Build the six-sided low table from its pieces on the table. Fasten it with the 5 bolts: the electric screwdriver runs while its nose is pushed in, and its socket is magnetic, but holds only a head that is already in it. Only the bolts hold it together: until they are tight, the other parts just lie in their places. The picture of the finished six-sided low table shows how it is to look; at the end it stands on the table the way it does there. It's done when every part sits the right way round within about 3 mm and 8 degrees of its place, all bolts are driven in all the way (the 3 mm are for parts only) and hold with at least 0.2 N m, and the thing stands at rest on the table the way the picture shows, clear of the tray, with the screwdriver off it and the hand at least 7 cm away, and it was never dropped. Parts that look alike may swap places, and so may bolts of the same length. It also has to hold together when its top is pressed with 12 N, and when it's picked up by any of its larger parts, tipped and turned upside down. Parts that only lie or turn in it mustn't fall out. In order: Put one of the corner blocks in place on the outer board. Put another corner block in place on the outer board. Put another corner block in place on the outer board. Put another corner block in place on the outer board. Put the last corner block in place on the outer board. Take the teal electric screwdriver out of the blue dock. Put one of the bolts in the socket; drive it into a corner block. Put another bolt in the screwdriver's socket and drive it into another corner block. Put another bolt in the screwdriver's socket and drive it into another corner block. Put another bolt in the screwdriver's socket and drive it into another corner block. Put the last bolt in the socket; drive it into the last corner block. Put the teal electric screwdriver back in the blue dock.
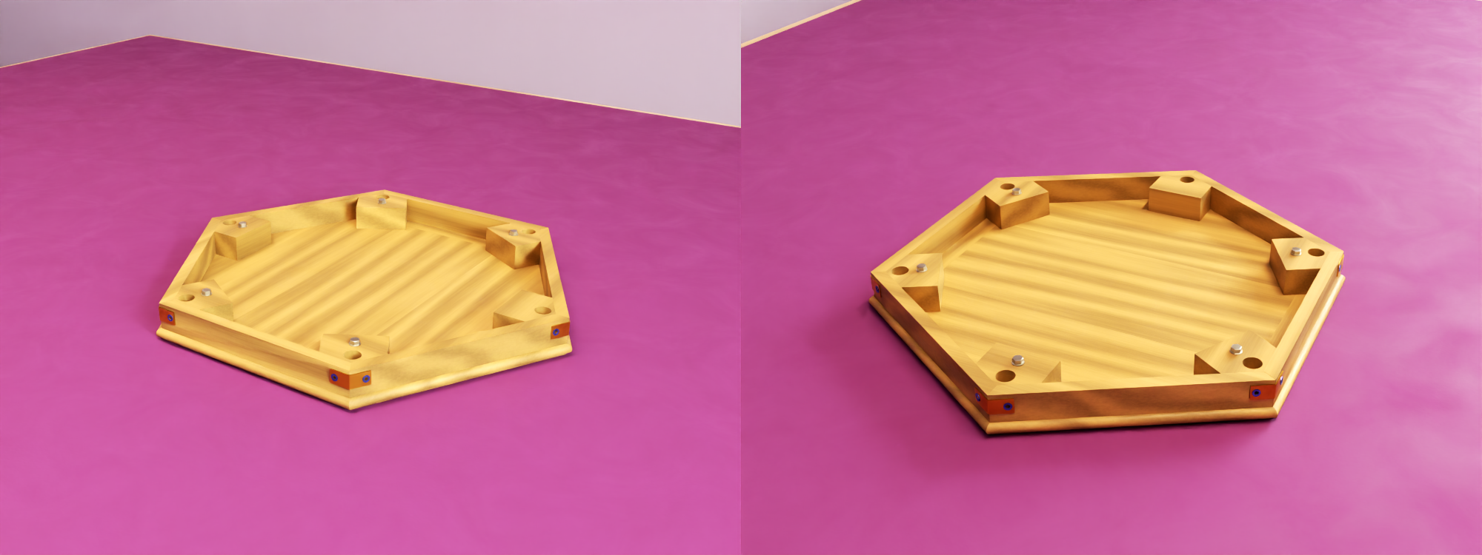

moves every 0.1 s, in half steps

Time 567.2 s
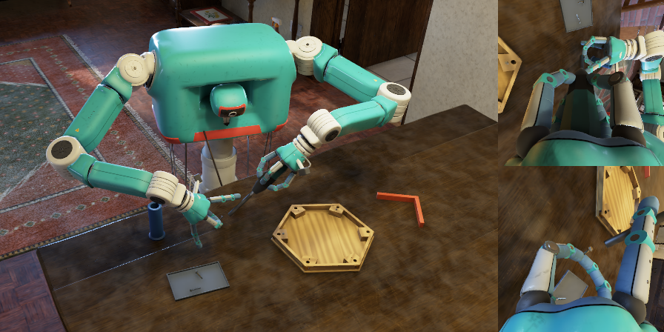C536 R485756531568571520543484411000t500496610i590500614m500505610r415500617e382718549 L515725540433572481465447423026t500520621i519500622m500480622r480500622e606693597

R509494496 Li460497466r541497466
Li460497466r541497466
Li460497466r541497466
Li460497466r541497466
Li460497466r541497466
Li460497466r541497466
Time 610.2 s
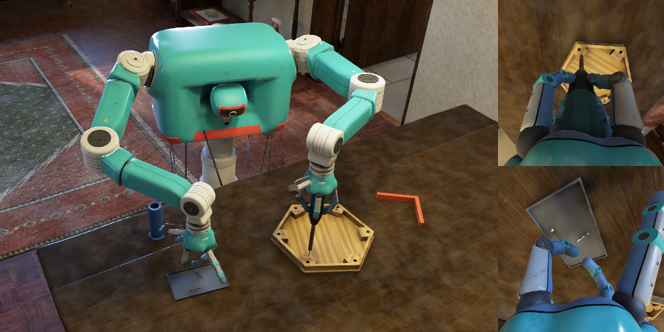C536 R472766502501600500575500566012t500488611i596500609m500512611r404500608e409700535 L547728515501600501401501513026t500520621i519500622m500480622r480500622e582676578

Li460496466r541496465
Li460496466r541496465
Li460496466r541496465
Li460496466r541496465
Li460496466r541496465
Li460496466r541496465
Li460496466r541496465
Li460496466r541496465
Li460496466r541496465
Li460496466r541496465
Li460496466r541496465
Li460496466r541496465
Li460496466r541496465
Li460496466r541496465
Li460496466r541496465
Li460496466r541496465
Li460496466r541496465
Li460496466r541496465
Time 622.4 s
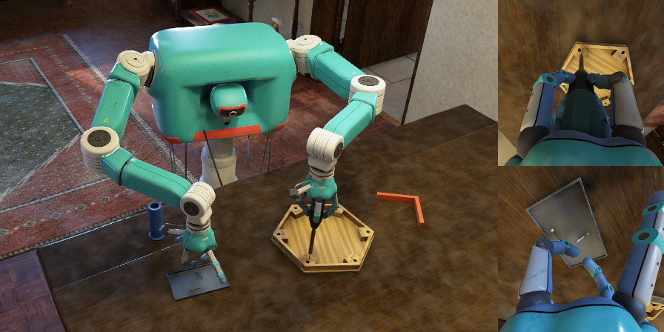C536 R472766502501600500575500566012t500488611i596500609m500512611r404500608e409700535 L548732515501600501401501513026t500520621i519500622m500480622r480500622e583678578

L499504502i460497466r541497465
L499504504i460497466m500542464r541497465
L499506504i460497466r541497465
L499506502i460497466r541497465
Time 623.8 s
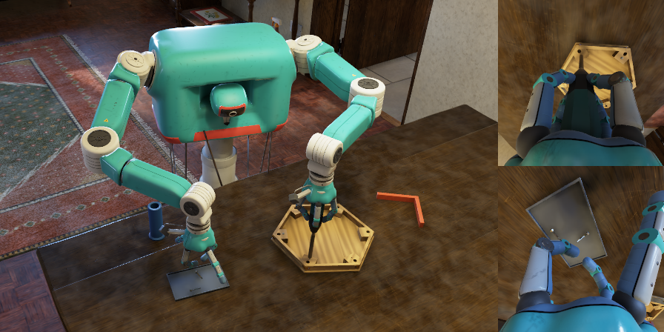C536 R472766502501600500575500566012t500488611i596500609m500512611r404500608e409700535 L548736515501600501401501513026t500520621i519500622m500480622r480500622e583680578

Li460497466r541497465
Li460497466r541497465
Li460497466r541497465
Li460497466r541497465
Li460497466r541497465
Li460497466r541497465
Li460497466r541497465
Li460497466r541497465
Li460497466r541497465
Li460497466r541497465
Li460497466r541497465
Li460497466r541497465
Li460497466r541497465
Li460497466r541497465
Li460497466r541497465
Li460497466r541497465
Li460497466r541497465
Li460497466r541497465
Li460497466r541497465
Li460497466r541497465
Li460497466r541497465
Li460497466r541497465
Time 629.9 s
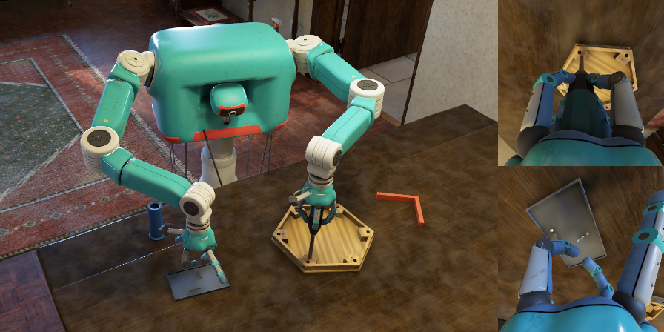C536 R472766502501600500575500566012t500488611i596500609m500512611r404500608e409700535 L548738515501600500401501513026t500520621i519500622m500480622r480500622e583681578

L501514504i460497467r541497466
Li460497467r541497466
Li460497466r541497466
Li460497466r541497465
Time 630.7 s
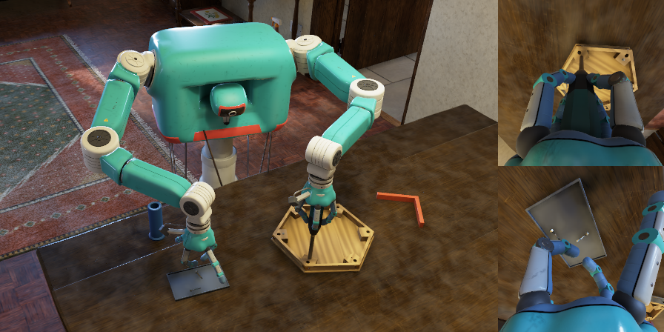C536 R472766502501600500575500566012t500488611i596500609m500512611r404500608e409700535 L547738515501600500401501513026t500520621i519500622m500480622r480500622e583681578

Li460497467r541497466
Li460497466r541497466
Li460497466r541497466
Li460497466r541497466
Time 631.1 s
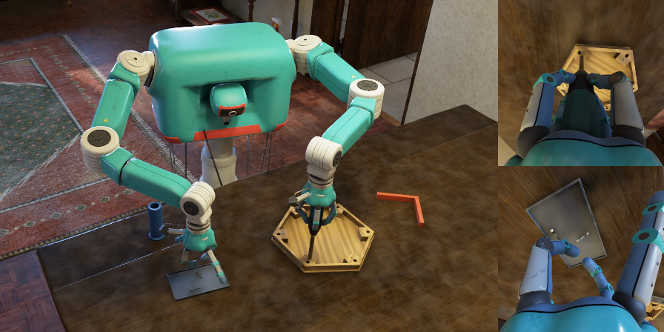C536 R472766502501600500575500566012t500488611i596500609m500512611r404500608e409700535 L548738515501600500401501513026t500520621i519500622m500480622r480500622e582681578

Li460497466r541497466
L501514504i460497466r541497466
Li460497466r541497466
Li460497466r541497466
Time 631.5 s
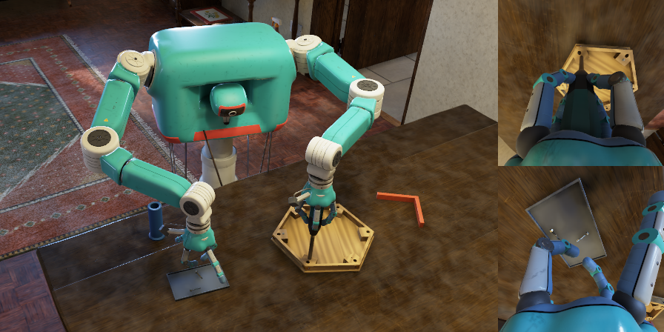C536 R472766502501600500575500566012t500488611i596500609m500512611r404500608e409700535 L547738515501600500401501513026t500520621i519500622m500480622r480500622e582681578

Li460497466r541497466
Li460497466r541497466
Li460497467r541497466
Li460497467r541497466
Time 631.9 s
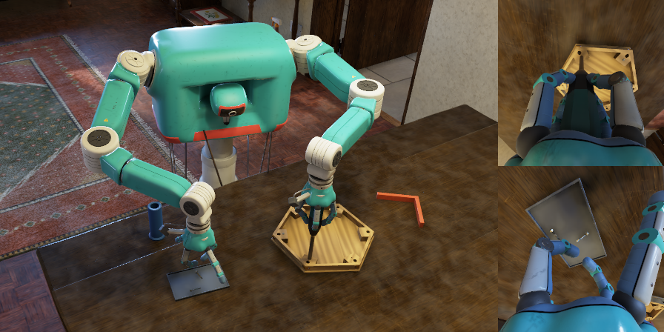C536 R472766502501600500575500566012t500488611i596500609m500512611r404500608e409700535 L548738515501600500401501513026t500520621i519500622m500480622r480500622e582682578

Li460497467r541497466
L501514502i460497467r541497466
Li460497467r541497466
Li460497466m500541467r541497466
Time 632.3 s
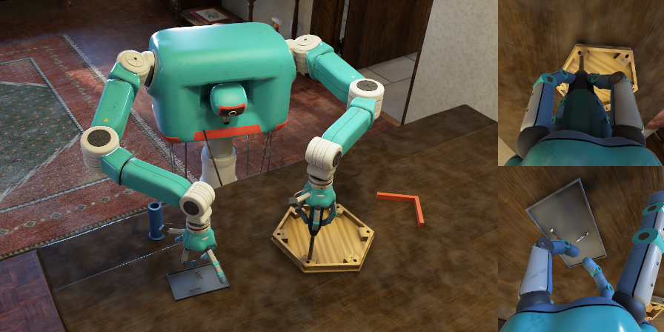C536 R472766502501600500575500566012t500488611i596500609m500512611r404500608e409700535 L548739515501600500401501512026t500520621i520500622m500480622r480500622e582682578

Li460497466m500541466r541497466
L501514504i460497466r541497466
Li460497466r541497466
Li460497466r541497466
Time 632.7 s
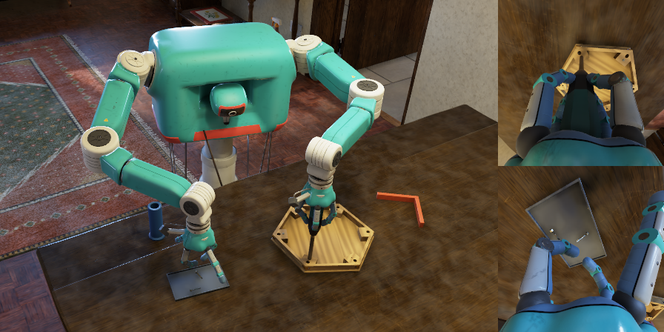C536 R472766502501600500575500566012t500488611i596500609m500512611r404500608e409700535 L547739515501600500401501513026t500520621i520500622m500480622r480500622e582682578

Li460497466r541497466
Li460497466r541497466
Li460497466r541497466
Li460497466r541497466
Li460497466r541497466
Li460497466r541497466
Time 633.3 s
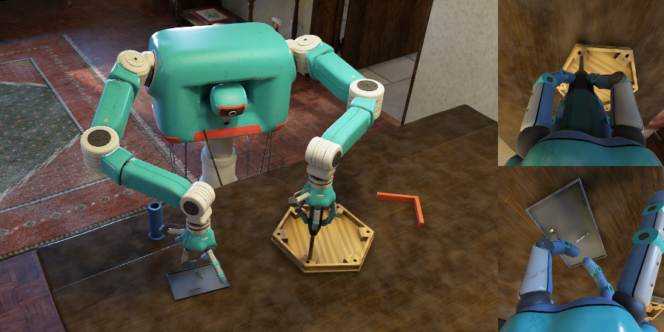C536 R472766502501600500575500566012t500488611i596500609m500512611r404500608e409700535 L547739515501600500401501513026t500520621i520500622m500480622r480500622e582682578

Li460497466r541497466e500500500
Li460497466r541497466
Li460497466r541497466
Li460497467r541497466
Li460497467r541497466
Li460497467r541497466
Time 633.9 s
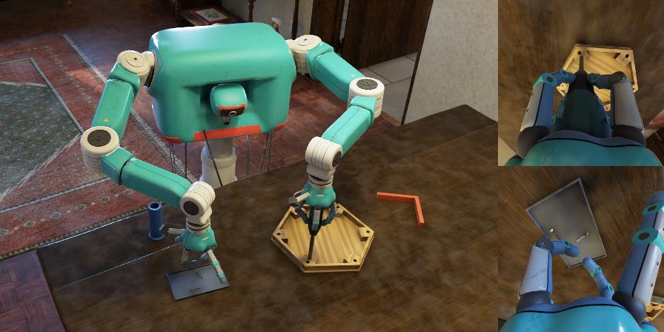C536 R472766502501600500575500566012t500488611i596500609m500512611r404500608e409700535 L547739515501600500401501513026t500520621i520500622m500480622r480500622e582681578

Li460497467r541497466
Li460497467r541497466
Li460497467r541497466
Li460497467r541497466
Li460497467r541497466
Li460497467r541497466
Li460497467r541497466
Li460497467r541497466
Li460497467r541497466
Li460497467r541497466
Li460497467r541497466
Li460497467r541497466
Li460497467r541497466
Li460497467r541497466
Li460497466r541497466
Li460497466r541497466
Li460497467r541497466
Li460497467r541497466
Li460497467r541497466
Li460497466r541497466
Li460497466r541497466
Li460497466r541497466
Li460497467r541497466
Li460497467r541497466
Li460497466r541497466
Li460497466r541497466
Li460497466r541497466
Li460497466m500541467r541497466
Li460497466r541497466
Li460497467r541497466
Li460497466m500541466r541497466
Li460497466r541497466
Li460497466r541497466
Li460497466m500541467r541497466
Li460497466r541497466
Li460497467r541497466
Li460497466m500541466r541497466
Li460497466r541497466
Li460497466r541497466
Li460497466m500541467r541497466
Li460497466r541497466
Li460497466r541497466
Li460497466m500541466r541497466
Li460497466r541497466
Li460497466r541497466
Li460497466m500541467r541497466
Li460497466r541497466
Li460497466r541497466
Li460497466m500541466r541497466
Li460497466r541497466
Li460497466r541497466
Li460497466m500541467r541497466
Li460497466r541497466
Li460497466r541497466
Li460497466m500541466r541497466
Li460497466r541497466
Li460497466r541497466
Li460497466m500541467r541497466
Li460497466r541497466
Li460497466r541497466
Li460497466m500541466r541497466
Li460497466r541497466
Li460497466r541497466
Li460497466m500541467r541497466
R500512500500502500500 L501510502i460497466r541497466
R498534499500506500500 L501504502i460497466r541497466
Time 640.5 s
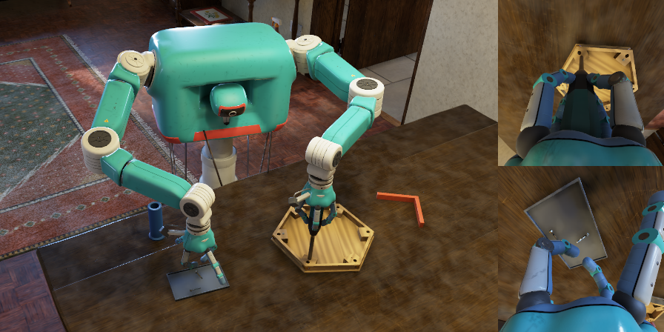C536 R472767502501600500575500566012t500488611i596500609m500512611r404500608e409701535 L548738515501600500401501513026t500520621i520500622m500480622r480500622e582681578

R500544500500508500500 L513502506499500510500i460497466m500541466r541497466
R502538499499508502500 L532502511493500523500i460497466r541497466
R504530501499506502500 L547506516490500533500i460497466r541497466
R502524501500506500500 L549510518490500535500i460497466r541497466
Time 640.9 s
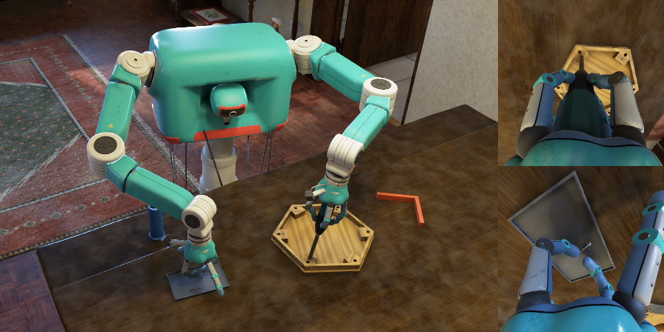C536 R473776502500600500579500562012t500488611i596500609m500512611r404500608e411705536 L553738517486599496402487513026t500520621i520500622m500480622r480500622e592683584

R499516502 L545514517490500535500i460497466m500542465r541497466
R499506502 L543518517491500537500i460497466r541497466
L533514514494500527500i460497466r541497466
L518504509497500512500i460497466m500541466r541497466
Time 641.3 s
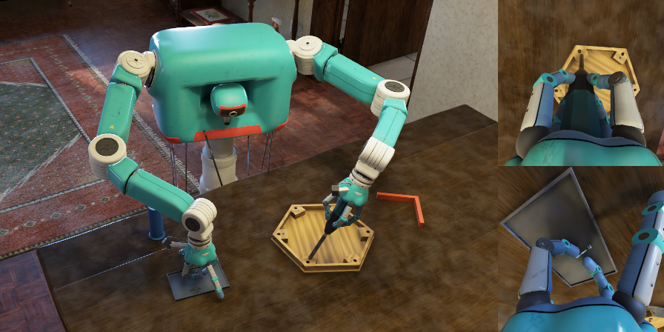C536 R473779502500600500580500560012t500488611i596500609m500512611r404500608e412707536 L562740520462592489408464514026t500520621i520500622m500480622r480500622e604689594

L503490505i460497467r541497466
L505482506i460497466m500542465r541497465
L508466507500498500500i460497466r541497465
L505450512501496502500i460497466r541497465
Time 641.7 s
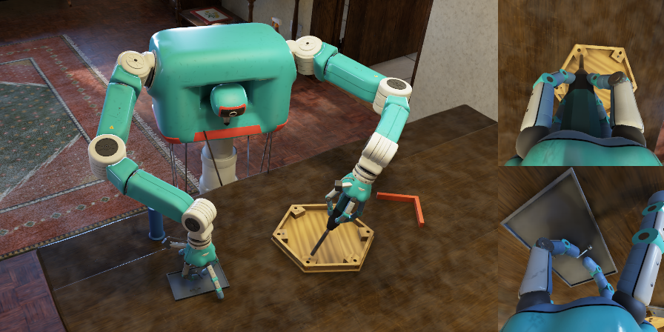C536 R473779502500600500580500560012t500488611i596500609m500512611r404500608e412707536 L563736521462592489408464514026t500520621i520500622m500480622r480500622e606688595

L480450519507482510500i460497466r541497465
L448464528515464519500i460497466r541497465
L425478534520456523500i460497466r541497465
L417482534522454523500i460497466r541497465
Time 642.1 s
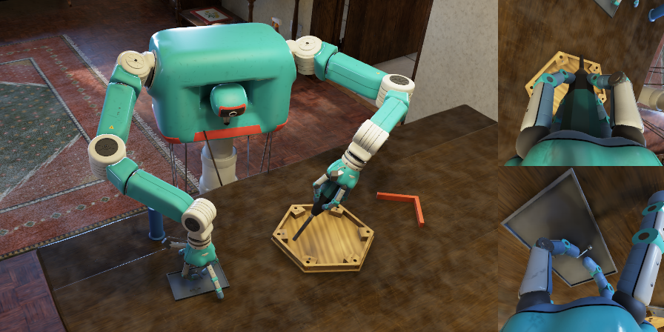C536 R473779502500600500580500560012t500488611i596500609m500512611r404500608e412707536 L551730526453587488414451484026t500520621i520500622m500480622r480500622e608686598

L416484532522454525500i460497466r541497465
L418488532524454526500i460497466r541497465
L419488535526456524500i460497466r541497465
L417488536528458525500i460497466r541497465
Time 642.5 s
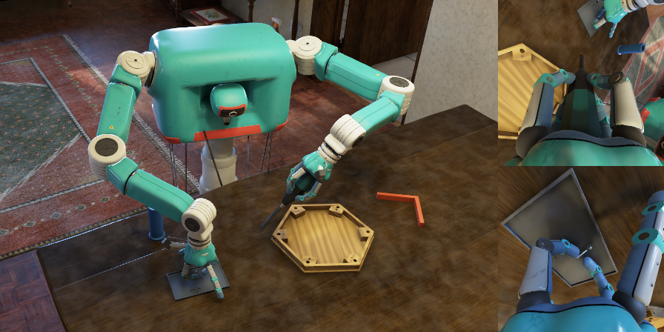C536 R473779502500600500580500560012t500488611i596500609m500512611r404500608e412707536 L532727533442580486436444448026t500520621i520500622m500480622r480500622e608688598

L424488532526462524500i460497466r541497465
L436488527523466521500i460497466r541497465
L446490522520472518500i460497466r541497465
L455490518514476515500i460497466r541497465
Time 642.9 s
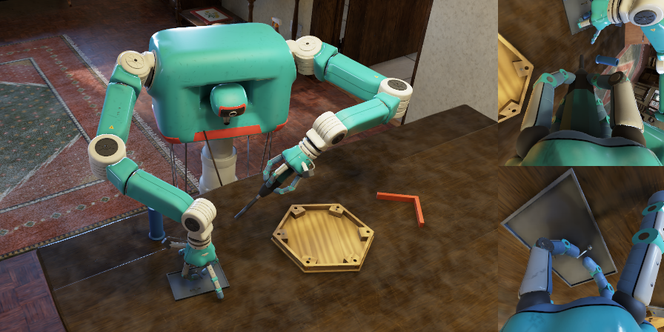C536 R473779502500600500580500560012t500488611i596500609m500512611r404500608e412707536 L518726538434573483460446426026t500520621i520500622m500480622r480500622e607689597

L471492514510484509500i460497466r541497465e497494497
Li460497466r541497465
Li460497466r541497466
Li460496466r541497465
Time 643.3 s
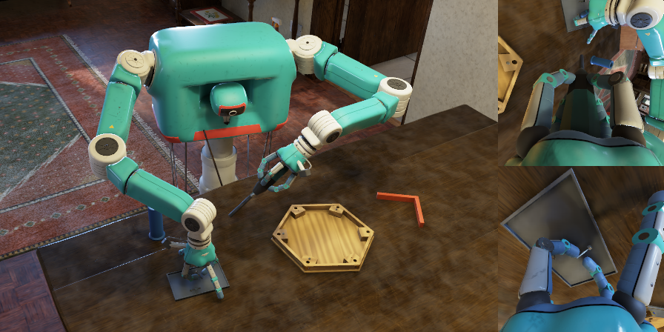C536 R473779502500600500580500560012t500488611i596500609m500512611r404500608e412706537 L516726539433572482465448423026t500520621i520500622m500480622r480500622e607688596

L499496502i460496466r541497465
Li460496466r541497465
R499498502 Li460496466r541497466
R499500502 Li460496466r541497466
R499502502 Li460496466r541497465
R499502502 Li460496466r541497465
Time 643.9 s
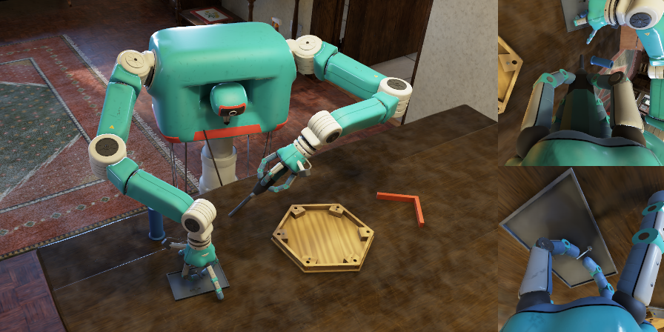C536 R473779502500600500580500560012t500488611i596500609m500512611r404500608e412707537 L516726539433572482465448423026t500520621i520500622m500480622r480500622e607689596

R499502502 Li460496466r541497465
R499502502 Li460496466r541497465
R499502502 Li460496466r541497465
R499502502t500505500m500495500 Li460496466r541497465
Li460496466r541497465
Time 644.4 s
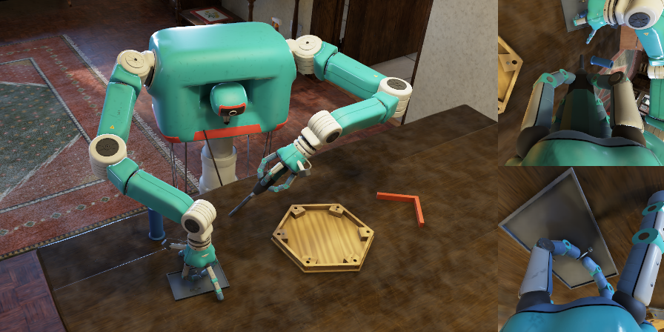C536 R473780502500600500580500560010t500489611i596500609m500512611r404500608e412707537 L516726540433572482465447423026t500520621i520500622m500480622r480500622e607689596

Li460496466r541497465
Rt500504501m500496501 Li460496466r541497465
Rt500504501m500496501 Li460496466r541497465
Rm500496501 Li460496466r541497465
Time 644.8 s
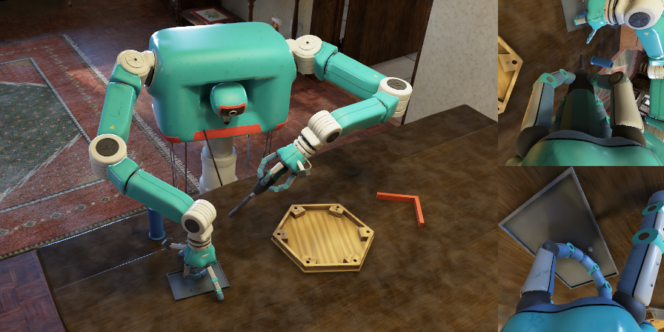C536 R473780502500600500580500560000t500495611i596500609m500506611r404500608e412707537 L516726540433572482465447423026t500520621i520500622m500480622r480500622e607689596

Rt500500499m500498498r500500501 Li460496466r541497465
Rt500502497i497500502m500495495r502500502 Li460496466r541497465
Ri495500504r504500503 Li460496466r541496465
Rt500504498i495500504m500495497r505500504 Li460496466r541496465
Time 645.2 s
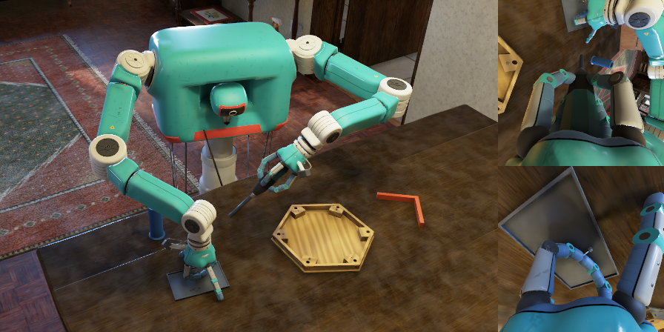C536 R473780502500600500580500560000t500495610i593500611m500506610r406500611e412707537 L516726539433572482465448423026t500520621i520500622m500480622r480500622e607689596

Rt500503499i495500504r505500504 Li460496466r541496465
Ri495500504r504500503 Li460496466r541496465
Ri494500504r505500503 Li460496466r541496465
Rr505500503 Li460496466r541496465
Li460496466r541496465
Rr502500502 Li460496466r541496465
Li460496466r541496465
Li460496466r541496465
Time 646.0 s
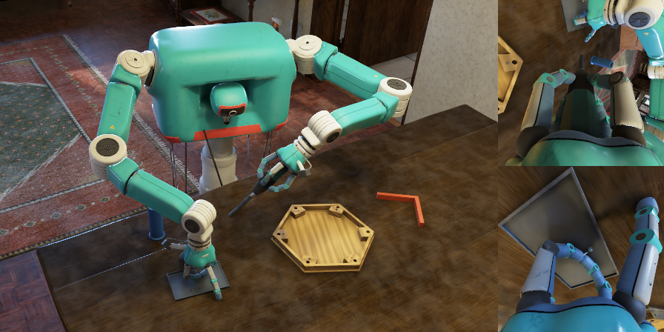C536 R473780502500600500580500560000t500495610i588500615m500506610r412500615e412707537 L516726540433572482465447423026t500520621i520500622m500480622r480500622e607689596

Rr504500503 Li460496466r541496465
Ri496500503m500494496 Li460496466r541496465
Rt500504498i495500503m500493496r505500503 Li460496466r541496465
Rm500492495 Li460496466r541496465
Rt500505497i494500504m500491494r506500504 Li460496466r541496465
Li460496466r541496465
Li460496466r541496465
Li460496466r541496465
Li460496466r541496465
Rm500491493 Li460496466r541496465
Li460496466r541496465
Li460496466r541496465
Li460496466r541496465
Li460496466r541496465
Li460496466r541496465
Li460496466r541496465
Li460496466r541496465
Li460496466r541496465
Li460496466r541496465
Li460496466r541496465
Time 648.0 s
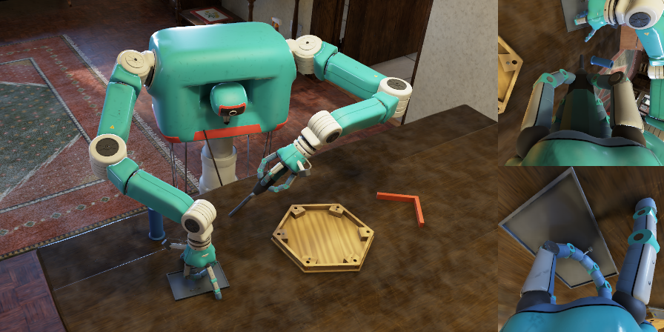C536 R473780502500600500580500560000t500495611i588500615m500506611r413500616e412707537 L516726540433572482465447423026t500520621i520500622m500480622r480500622e607689596

Li460496466r541496465
Li460496466r541496465
Li460496466r541496465
Li460496466r541496465
R499500502t500505496m500490492 Li460496466r541496465
R499492502 Li460496466r541496465
R499482504 Li460496466r541496465
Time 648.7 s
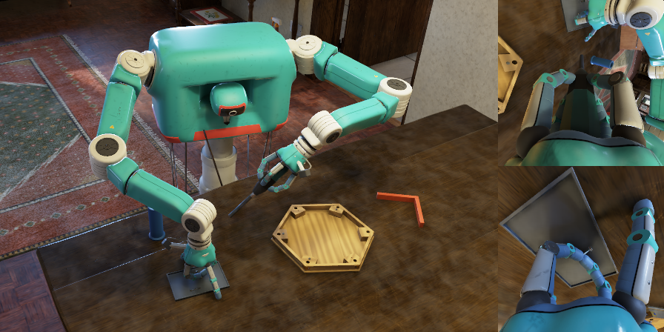C536 R473779502500600500580500560000t500495611i586500616m500506611r414500617e412707537 L516726539433572482465448423026t500520621i520500622m500480622r480500622e607689596

R499474504i494500503r505500503 Li460496466r541496465
R499458502500498500500i495500503r504500502 Li460496466r541496465
R498440501500494500500i495500503 Li460496466r541496465
R501440496499472496500i495500502r503500501 Li460496466r541496465
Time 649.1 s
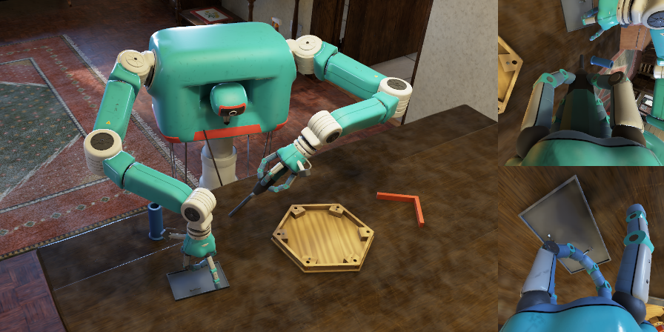C536 R473769502501600500577500564000t500495611i579500620m500505611r420500620e410702535 L516726539433572482465448423026t500520621i520500622m500480622r480500622e607689596

R503452490497440489500i497500501r503500501 Li460496466r541496465
R504468487498420485500r503500501 Li460496466r541496465
R503476484498416485500t500503498m500494495 Li460496466r541496465
R502480486496414484500t500502499i504500498m500495496r497500499 Li460496466r541496465
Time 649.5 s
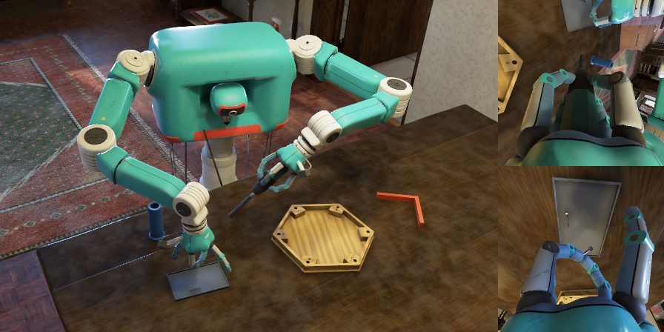C536 R474763499510600501535495593000t500495610i577500621m500505611r423500621e407699535 L516726539433572482465448423026t500520621i520500622m500480622r480500622e607689596

R501482488492414483500i506500497r494500497 Li460496466r541496465
R500486494490416485500i506500497r494500497 Li460496466r541496465
R498488499486416483500i505500497r495500497 Li460496466r541496465
R499488504485416481500t500503499 Li460496466r541496465
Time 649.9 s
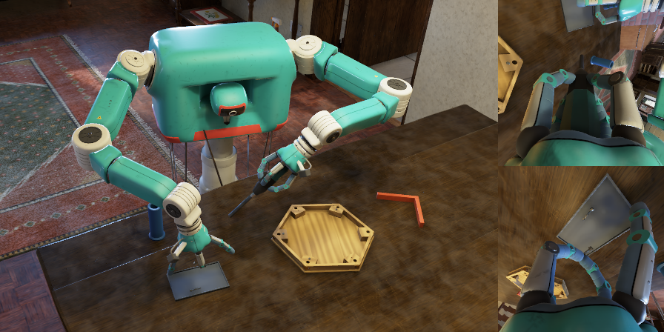C536 R474760497520598504471502596000t500495610i582500618m500505611r418500618e404698535 L516726539433572482465448423026t500520621i520500622m500480622r480500622e607689596

R498486506485416481500i503500498 Li460496466r541496465
R498488508483416480500m500494496r498500499 Li460496466r541496465
R497490512479418479500 Li460496466r541496465
R493492517477420479500 Li460496466r541496465
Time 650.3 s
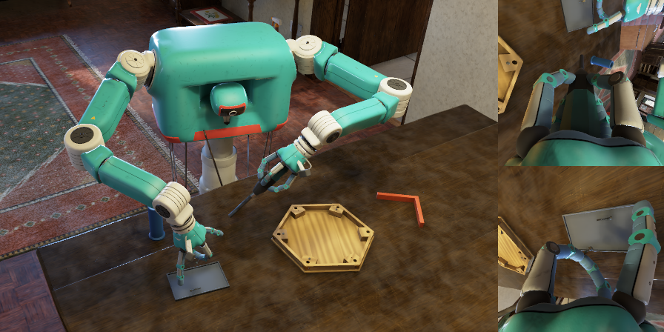C536 R474758498531595507422521559000t500496611i585500617m500505611r415500617e399699536 L516726539433572482465448423026t500520621i520500622m500480622r480500622e607689596

R492492521473420478500t500502498 Li460496466r541496465
R492492521471420477500m500494495 Li460496466r541496465
R491492522471420479500 Li460496466r541496465
R491494524469422478500 Li460496466r541496465
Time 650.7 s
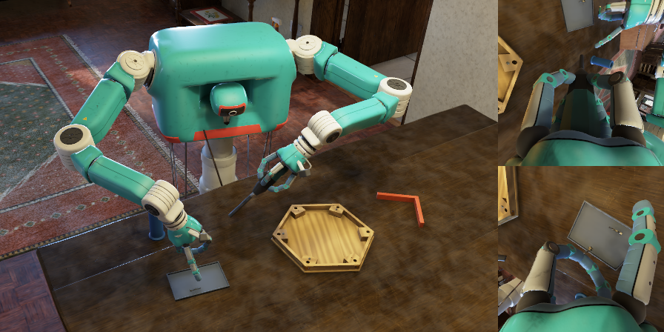C536 R472757503542590510410543491000t500496610i585500617m500505611r414500617e391702539 L516726539433572482465448423026t500520621i520500622m500480622r480500622e607689596

R491494531467424476500 Li460496466r541496465
R490496535464424475500 Li460496466r541496465
R489498538462426474500 Li460496466r541496465
R488498540461426476500 Li460496466r541496465
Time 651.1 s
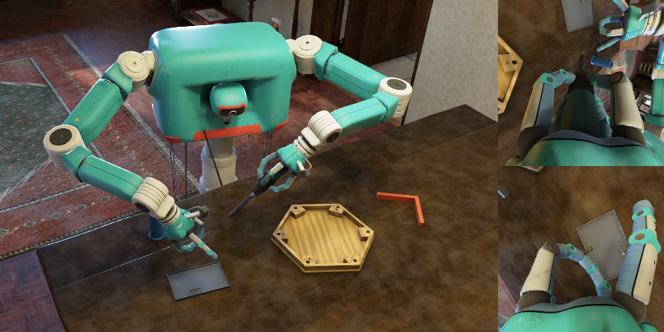C536 R471757510551585513436548440000t500496610i585500617m500505611r414500617e383705543 L516726539433572482465448423026t500520621i520500622m500480622r480500622e607689596

R488498540459428476500 Li460496466r541496465
R487500544458428473500 Li460496466r541496465
R483502551454430472500 Li460496466r541496465
R482502555452434471500 Li460496466r541496465
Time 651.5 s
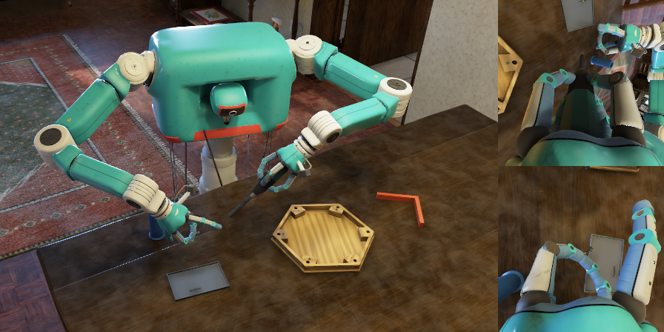C536 R468757521561578516494524403000t500496610i585500617m500505611r414500617e375709550 L516726539433572482465448423026t500520621i520500622m500480622r480500622e607689596

R483504559450434471500 Li460496466r541496465
R496504557452436473500 Li460496466r541496465
R518502553457442475500 Li460496466r541496465
R544498536470460483500 Li460496466r541496465
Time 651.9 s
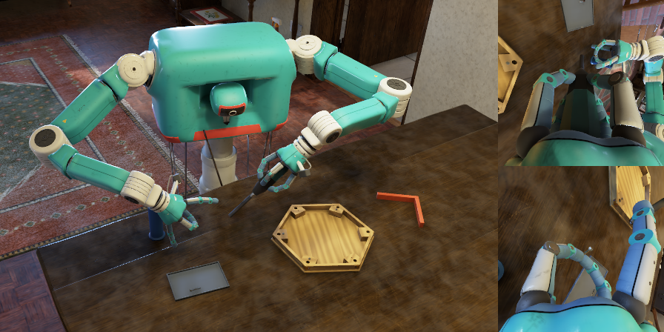C536 R468758532567572519536491407000t500496610i585500617m500505611r414500617e369714556 L516726539433572482465448423026t500520621i520500622m500480622r480500622e607689596

R564494515486482492500 Li460496466r541496465
R568492501 Li460496466r541496465
R556494494 Li460496466r541496465
R543494490 Li460496466r541496465
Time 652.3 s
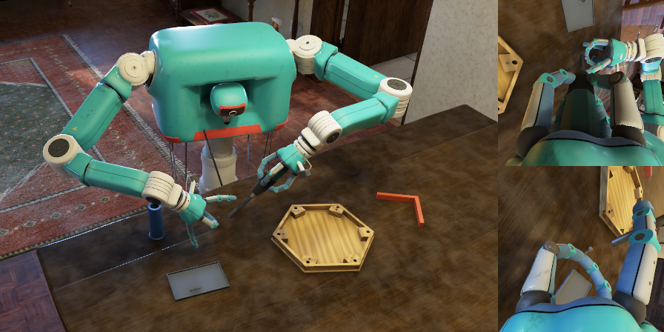C536 R483758532568571520543484411000t500496610i585500617m500505611r414500617e379717551 L516726539433572482465448423026t500520621i520500622m500480622r480500622e607689596

R531494488 Li460496466r541496465
R520494489 Li460496466r541496465
R507494496 Li460496466r541496465
Li460496466r541496465
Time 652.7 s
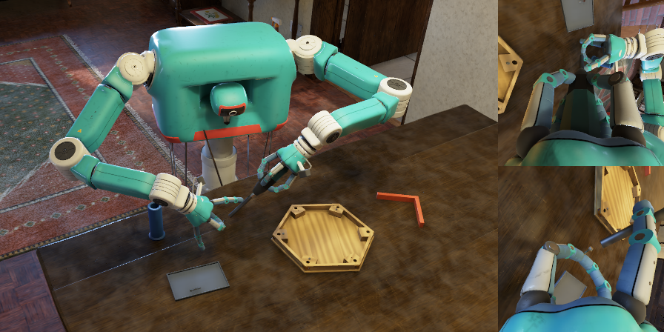C536 R486757530568571520543485411000t500496610i585500617m500505611r414500617e384718549 L516726539433572482465448423026t500520621i520500622m500480622r480500622e607689596

Li460496466r541496465
Li460496466r541496465
Li460496466r541496465
L499494502i460496466r541496465
Li460496466r541496465
Li460496466r541496465
Li460496466r541496465
Li460496466r541496465
Li460496466r541496465
Li460496466r541496465
Li460496466r541496465
Li460496466r541496465
Li460496466r541496465
Li460496466r541496465
Li460496466r541496465
Li460496466m500542464r541496465
Li460496466r541496465
Li460496466r541496465
Li460496466m500542465r541496465
Li460496466r541496465
Li460496466r541496465
Li460496466m500542464r541496465
Li460496466r541496465
Li460496466r541496465
Li460496466m500542465r541496465
Li460496466r541496465
Li460496466r541496465
Li460496466m500542464r541496465
Li460496466r541496465
Li460496466r541496465
Li460496466m500542465r541496465
Li460496466r541496465
Li460496466r541496465
Li460496466m500542464r541496465
Rt500502499 Li460496466r541496465
Li460496466r541496465
Li460496466m500542465r541496465
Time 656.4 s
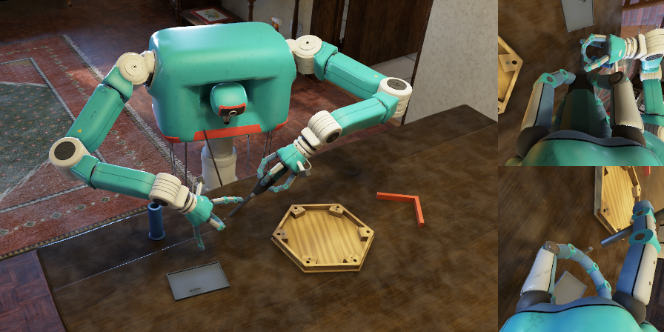C536 R486757531568571520542484411000t500496610i585500617m500505611r414500617e384718549 L516726539433572482465448423026t500520621i520500622m500480622r480500622e607689596

Li460496466r541496465
Li460496466r541496465
Li460496466m500542464r541496465
Li460496466r541496465
Li460496466r541496465
Li460496466m500542465r541496465
Li460496466r541496465
Li460496466r541496465
Li460496466m500542464r541496465
Li460496466r541496465
Li460496466r541496465
Li460496466r541496465
Li460496466r541496465
Li460496466r541496465
Li460496466r541496465
Li460496466r541496465
Li460496466r541496465
Li460496466r541496465
Li460496466r541496465
Li460496466r541496465
Li460496466r541496465
Li460496466r541496465
Li460496466r541496465
Li460496466r541496465
Li460496466r541496465
Li460496466r541496465
Li460496466r541496465
Li460496466r541496465
Li460496466r541496465
